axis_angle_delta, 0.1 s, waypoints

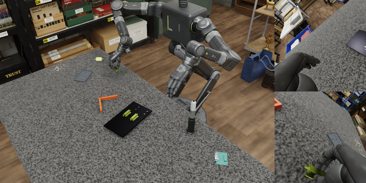R 461 -227 77, 0 0 -100, 95 -32 0, 10, tips 14 35 124, 23 59 125, 6 61 125, -10 43 56, -22 42 51. L 509 477 316, -1 0 -100, -100 0 1, 96, tips 15 12 123, 21 -106 124, 4 -106 125, -13 -107 122, -28 -104 102. Base. Camera 1288 1266 1155, -44 -65 -61, -80 59 -5

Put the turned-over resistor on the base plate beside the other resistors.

right position: 0.0 0.0 0.0; rotation: -0.38 0.28 0.88 0.9; gripper: 0.0; thumb: 0.1 0.9 -0.2; index: -0.1 -0.6 -0.2; middle: 0.1 -0.3 -0.1; ring: 0.0 0.0 0.0; little: 0.0 0.0 0.0
left position: 0.0 0.0 0.0; thumb: 0.0 0.0 0.0
base: 0.2 1.5 0.0
